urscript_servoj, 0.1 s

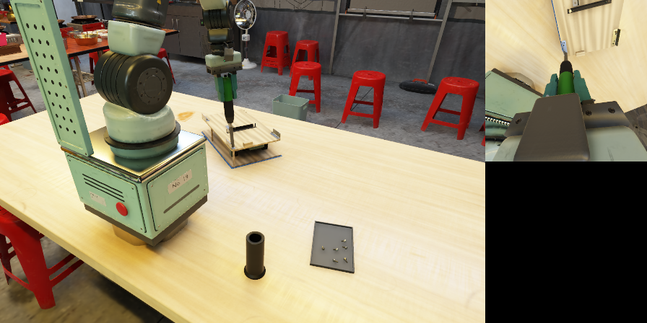R joints 5 17 12 131 -16 35 -37, 344 -15 244, -1 -10 -100, 84 -54 4, 30. Camera -430 -567 579, 72 46 -51, 54 -84 -1
servoj([0.0859, 0.3013, 0.2154, 2.2792, -0.2816, 0.6054, -0.6520])
rq_move(173)

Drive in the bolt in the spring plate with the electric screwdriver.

servoj([0.0019, 0.3120, 0.1907, 2.2664, -0.3494, 0.6313, -0.5370])
rq_move(254)
